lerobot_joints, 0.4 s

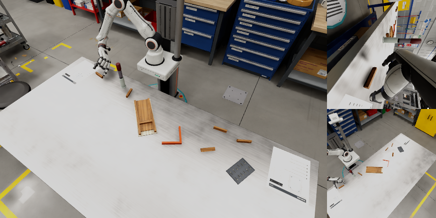R joints 78 35 113 -97 -89 -7, 372 -380 816, 77 -14 -63, 18 98 0, 80, tips 21 -3 176, 21 135 178, 9 62 105, -14 57 93, -31 55 85. Torso joints 467. Base. Camera 1157 757 1847, -53 -33 -78, -52 86 0
{"j1.pos": 77.7, "j2.pos": 35.1, "j3.pos": 112.6, "j4.pos": -97.2, "j5.pos": -89.5, "j6.pos": -6.7, "grip.pos": 58, "thumb_x.pos": 20.9, "thumb_y.pos": -2.6, "thumb_z.pos": 176.5, "index_x.pos": 21.2, "index_y.pos": 134.9, "index_z.pos": 178.1, "middle_x.pos": 8.9, "middle_y.pos": 61.8, "middle_z.pos": 105.3, "ring_x.pos": -14.3, "ring_y.pos": 57.5, "ring_z.pos": 93.4, "little_x.pos": -30.6, "little_y.pos": 55.4, "little_z.pos": 84.6, "t1.pos": 467.3, "forward.pos": 0.0, "left.pos": 0.0, "turn_left.pos": 0.0}

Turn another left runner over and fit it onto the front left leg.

{"j1.pos": 77.7, "j2.pos": 37.3, "j3.pos": 111.7, "j4.pos": -97.2, "j5.pos": -88.6, "j6.pos": -8.2, "grip.pos": 58, "thumb_x.pos": 21.1, "thumb_y.pos": -2.2, "thumb_z.pos": 176.5, "index_x.pos": 21.2, "index_y.pos": 134.9, "index_z.pos": 178.2, "middle_x.pos": 8.9, "middle_y.pos": 61.9, "middle_z.pos": 104.9, "ring_x.pos": -14.2, "ring_y.pos": 57.6, "ring_z.pos": 93.6, "little_x.pos": -30.4, "little_y.pos": 55.8, "little_z.pos": 84.5, "t1.pos": 467.3, "forward.pos": 0.0, "left.pos": -0.1, "turn_left.pos": 0.0}
